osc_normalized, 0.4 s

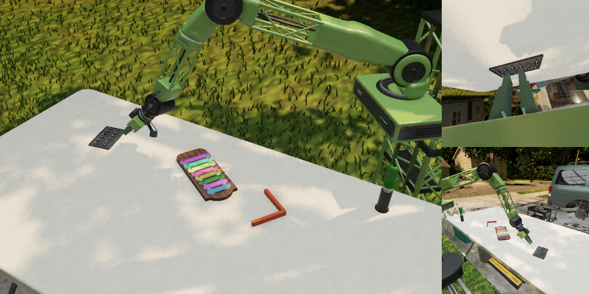R 1093 -250 54, 62 -34 -71, 49 87 0, 14. Base. Camera 979 1360 1123, -14 -80 -59, -99 17 1

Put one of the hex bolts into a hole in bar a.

[0.046, -0.029, -0.026, 0.000, 0.000, 0.007, 0.72, 0.000, 0.000, 0.000]
